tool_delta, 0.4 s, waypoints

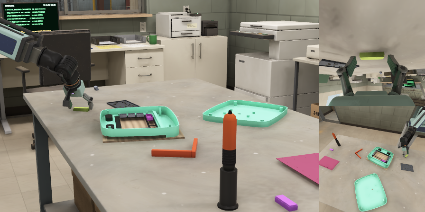R -336 452 1896, 10 82 57, -98 0 18, 81. Base. Camera 473, 0 23 97, 100 1 0

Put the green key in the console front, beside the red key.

R503500504500501501456
